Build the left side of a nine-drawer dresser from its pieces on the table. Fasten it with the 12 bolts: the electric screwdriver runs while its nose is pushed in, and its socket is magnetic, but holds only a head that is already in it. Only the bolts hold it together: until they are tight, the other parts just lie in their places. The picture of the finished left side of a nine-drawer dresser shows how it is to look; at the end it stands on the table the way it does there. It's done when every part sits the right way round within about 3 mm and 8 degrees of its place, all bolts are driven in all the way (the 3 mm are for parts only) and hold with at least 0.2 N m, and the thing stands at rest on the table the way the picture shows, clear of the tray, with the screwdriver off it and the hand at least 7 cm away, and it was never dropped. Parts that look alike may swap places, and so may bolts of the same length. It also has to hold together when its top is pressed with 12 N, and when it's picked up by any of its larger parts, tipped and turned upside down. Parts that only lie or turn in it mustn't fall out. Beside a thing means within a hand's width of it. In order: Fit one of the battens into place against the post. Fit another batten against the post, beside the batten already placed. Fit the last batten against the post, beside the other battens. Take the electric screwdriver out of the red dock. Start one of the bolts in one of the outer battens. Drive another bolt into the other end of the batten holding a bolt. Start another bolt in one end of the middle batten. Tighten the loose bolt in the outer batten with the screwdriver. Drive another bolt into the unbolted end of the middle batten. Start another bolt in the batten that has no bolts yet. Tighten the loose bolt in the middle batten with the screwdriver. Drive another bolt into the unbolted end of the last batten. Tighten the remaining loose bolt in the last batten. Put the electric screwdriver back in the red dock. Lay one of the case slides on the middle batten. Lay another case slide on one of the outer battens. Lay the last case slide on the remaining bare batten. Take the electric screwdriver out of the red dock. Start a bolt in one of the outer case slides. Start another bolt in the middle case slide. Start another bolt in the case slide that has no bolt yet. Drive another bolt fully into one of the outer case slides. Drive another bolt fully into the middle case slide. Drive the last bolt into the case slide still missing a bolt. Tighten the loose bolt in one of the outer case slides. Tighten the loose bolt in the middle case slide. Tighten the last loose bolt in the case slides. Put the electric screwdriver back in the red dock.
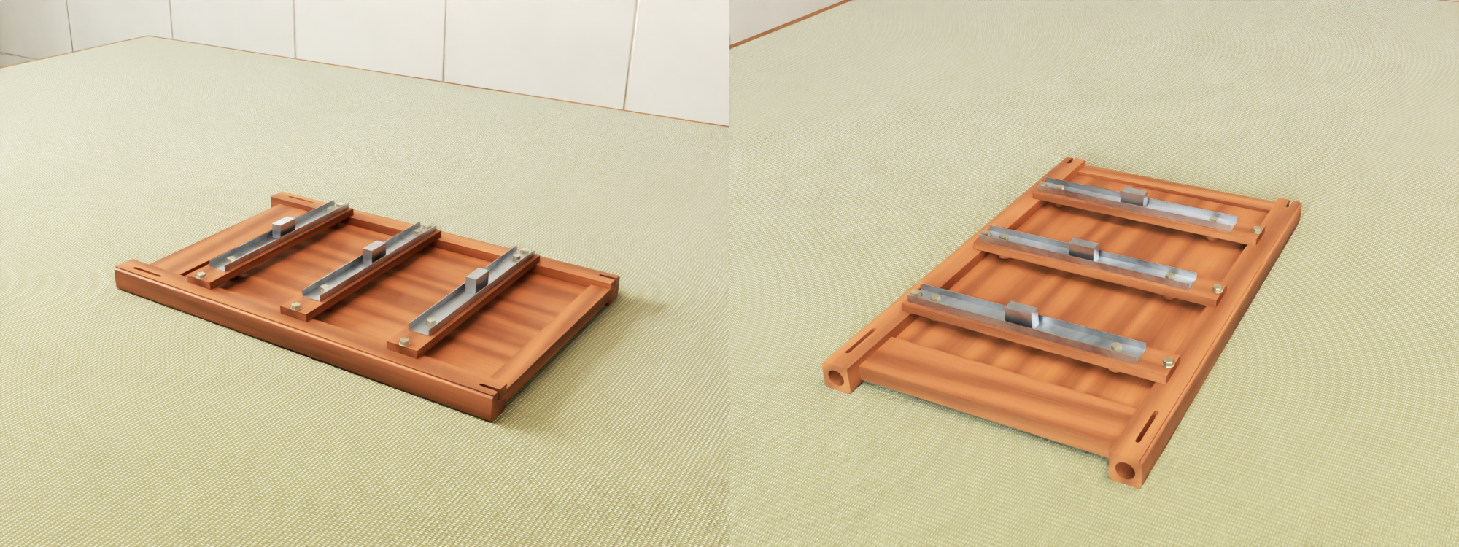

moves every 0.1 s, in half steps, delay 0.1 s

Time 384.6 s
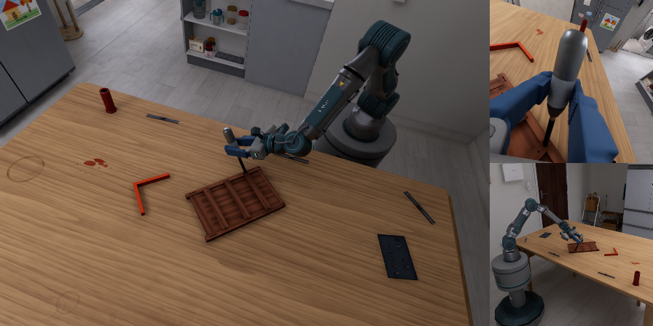C552 R500689419420548537542500591029e609598443

R538472478495498494500
R563486465497498493500
R577502452496498491500
R582506448495498489500
R586510447494496487500
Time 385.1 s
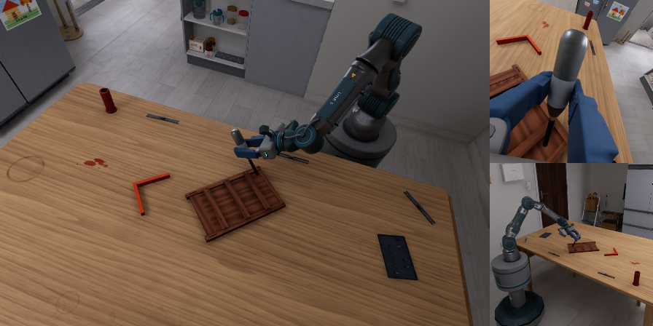C552 R511686412423555533540501592029e616594444

R587510443494496487500
R585510443495496487500
R581510445497496486500
R580512447496496484500
R582512445494496485500
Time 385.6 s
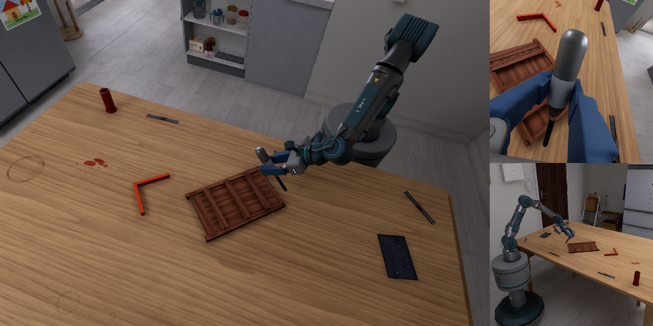C552 R534689397429565528536499593029e625591441

R583514443494494485500
R585516441496494484500
R586516438497494484500
R586514435497492484500
R584514435496492482500
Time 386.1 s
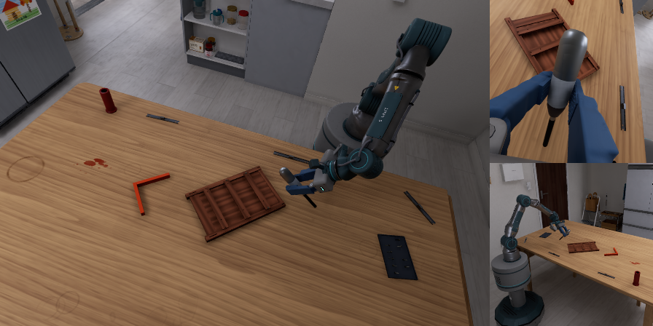C552 R556694381438575522531498595029e632592437

R583516437495492483500
R582516437495492483500
R585516438497492482500
R583516438498492482500
R583516435498490482500
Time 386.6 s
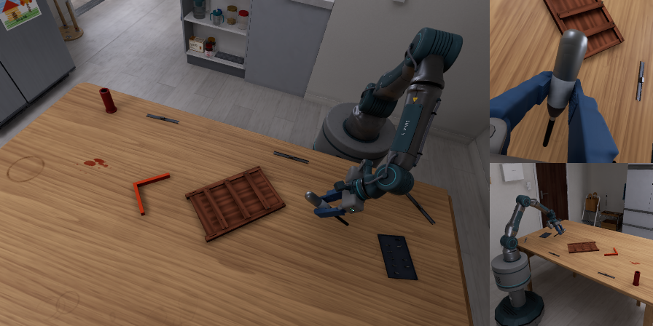C552 R578699363448584516523496597029e638594430

R584518434498490480500
R587520434498490480500
R588520435499490482500
R587520435497490482500
R575526443498492484500
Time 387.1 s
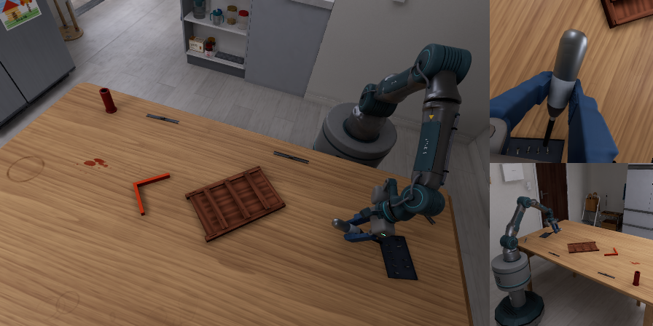C552 R601705346462592512514493599029e643600420

R557534457498492486500
R537532472
R517524488498498496500
R506512497
R500504502500500498500
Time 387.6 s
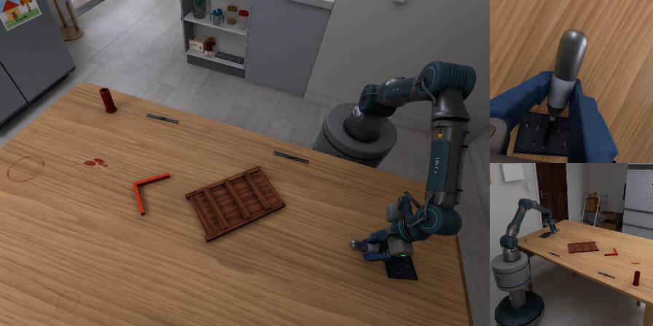C552 R615713335470595509507493599029e646606413

hold
hold
hold
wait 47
R504498502
R510500501498500498500
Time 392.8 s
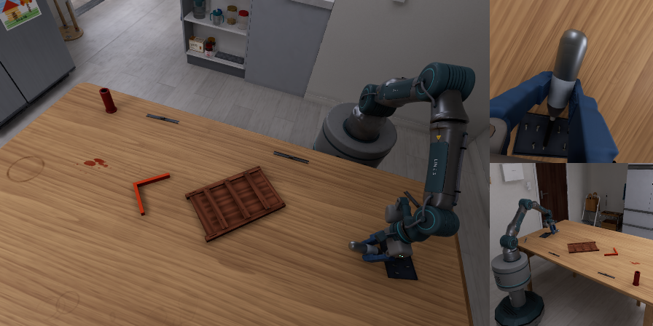C552 R615714335471595509507493599029e646607412

R512504501
R510508503498500498500
R508508503
R506502501
R504498502
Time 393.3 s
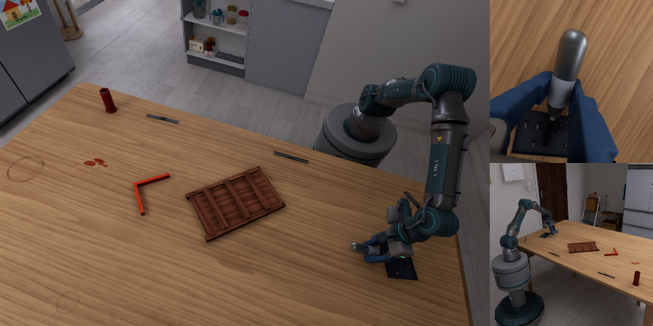C552 R617717335472596508507494600029e646607412

R504498502
R504498502
R504498504
R506496503
R508496503
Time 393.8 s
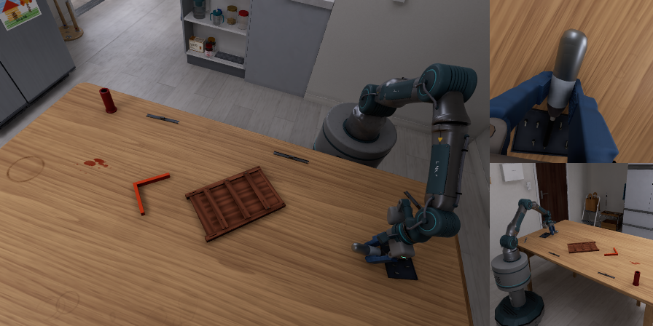C552 R619717335472596508507494600029e647607412

R510496501
R510496501
R508496501
hold
R502496502
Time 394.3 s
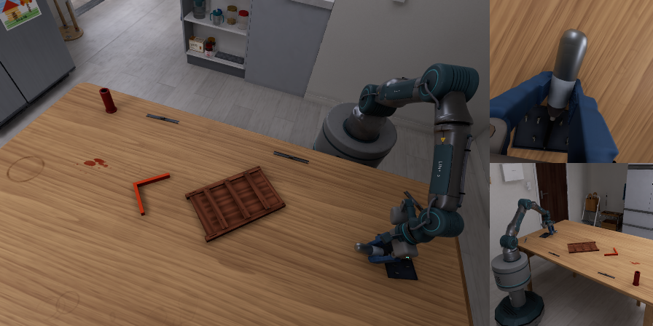C552 R621717335472596508507494600029e648607412

hold
R502496502
hold
R502496502
hold
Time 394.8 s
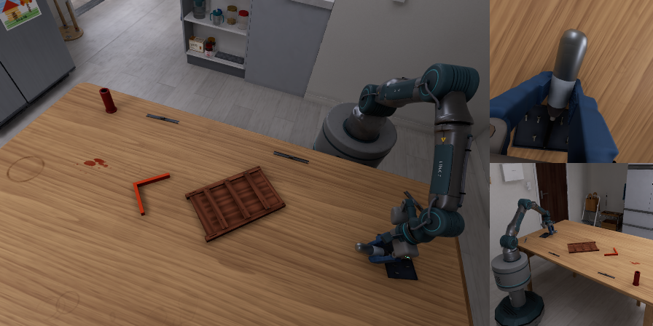C552 R621717335472596508507494600029e648607412

hold
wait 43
R500494502
R498490502
R494478503
R488458503
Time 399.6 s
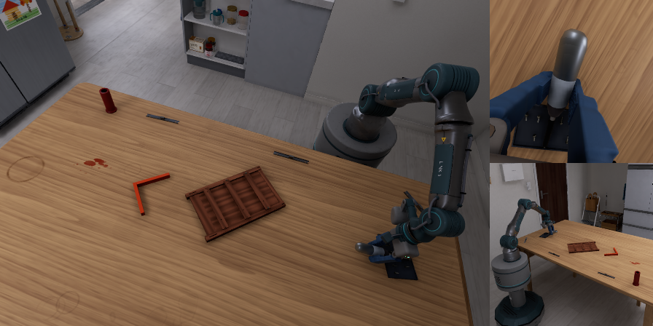C552 R621717335472596508507494600029e648606412

R475442508502502504500
R457434514503504510500
R438438520505506516500
R420446526508506519500
R413456528509508525500
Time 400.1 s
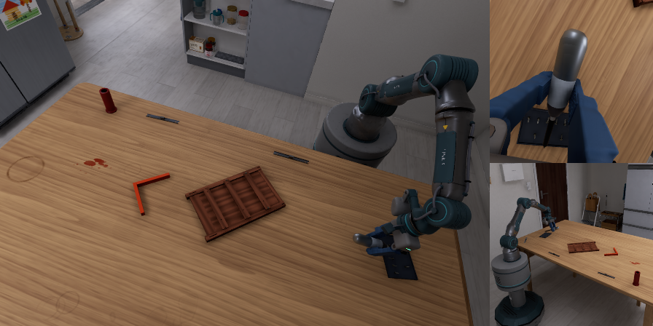C552 R612703338466593511510492599029e646603416

R407460534509510527500
R410462533510508529500
R412464531509508529500
R415466527509508529500
R416464529508508529500
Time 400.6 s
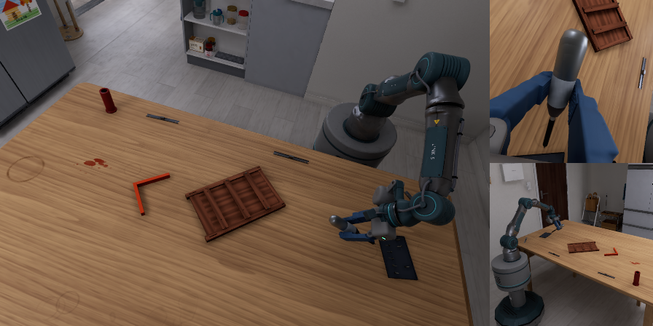C552 R588693345447582522520487597029e641603417

R416466528508506529500
R418468527507506529500
R420470525507506531500
R424470525508506531500
R424472526508506529500
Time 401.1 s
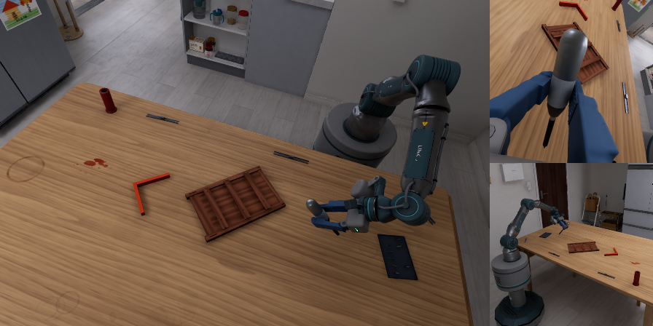C552 R566685352430564532530487594029e636605416

R422474526506506529500
R422474525505504530500
R424474523505504530500
R425476522505502530500
R428482518506502532500
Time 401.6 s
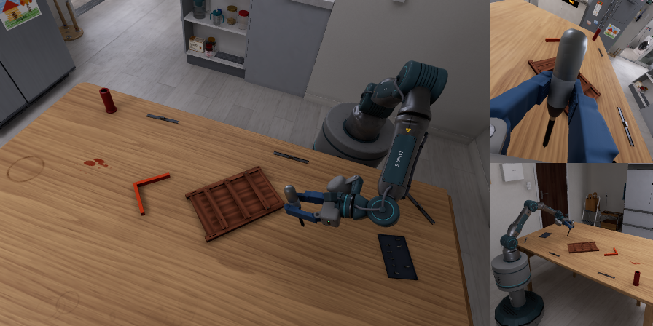C552 R544678359417541539539491592029e629609414

R430482518507502532500
R430484519507500530500
R431488522504500528500
R437494520504500526500
R449504517503498523500
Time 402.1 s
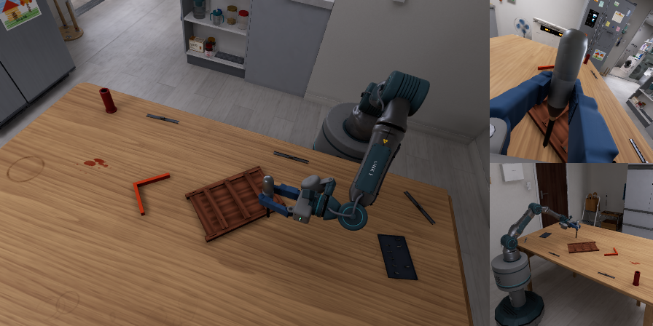C552 R525675364410515542542497591029e620617411

R464512511503498516500
R481516506502500510500
R495516502
R501510502
hold
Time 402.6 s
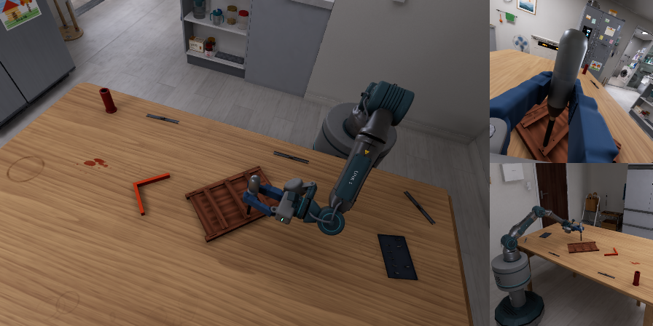C552 R515678366409503542542500591029e614624409

hold
hold
hold
hold
hold
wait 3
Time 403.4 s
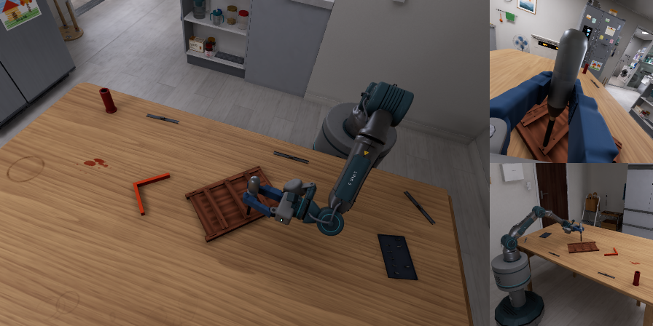C552 R515679366409503542542500591029e614624408

hold
hold
hold
hold
hold
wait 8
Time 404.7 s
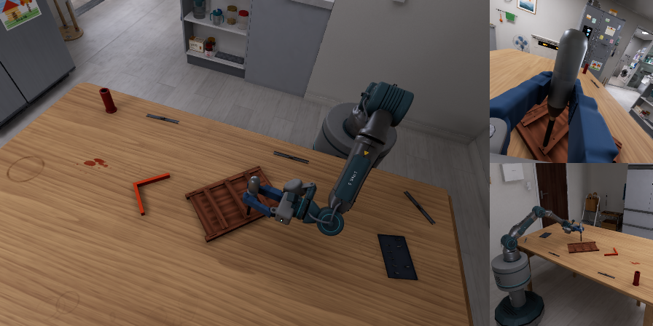C552 R515679366409503542542500591029e614624408

hold
hold
hold
hold
hold
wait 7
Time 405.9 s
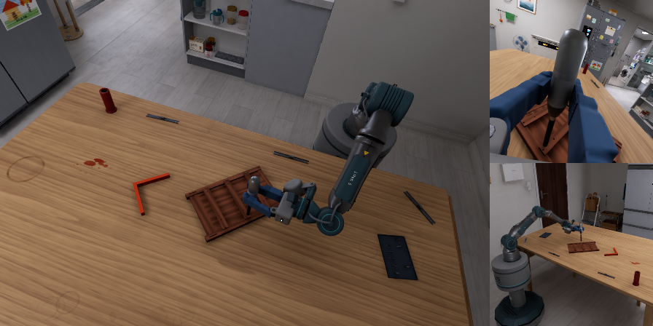C552 R515679366409503542542500591029e614624408

hold
hold
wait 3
R504500500
R504502498
R504502498
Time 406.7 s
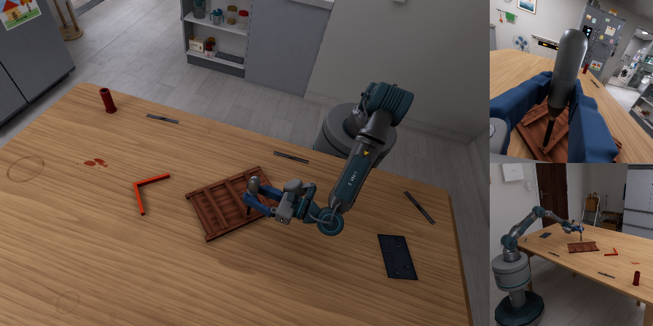C552 R516680366409503542542500591029e614624408

R503500501
hold
hold
R503498501
hold
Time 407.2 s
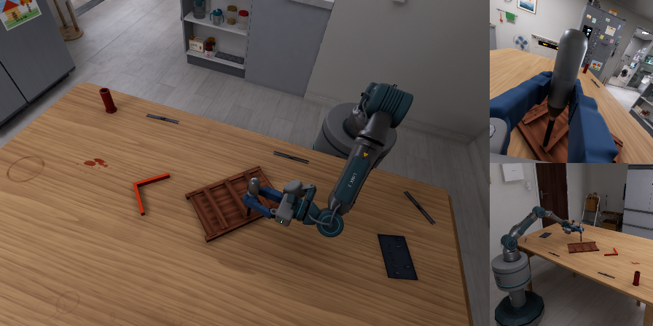C552 R516681366409503542542500591029e614625408

R503498503
hold
hold
R501496502
R502498499
hold
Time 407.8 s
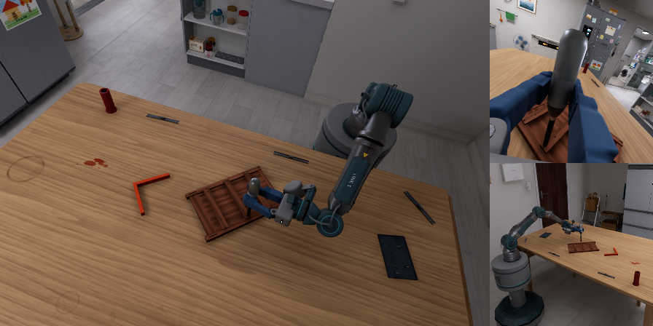C552 R516681366409503542542500591029e614625408

hold
hold
hold
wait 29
R501496502
R501498502
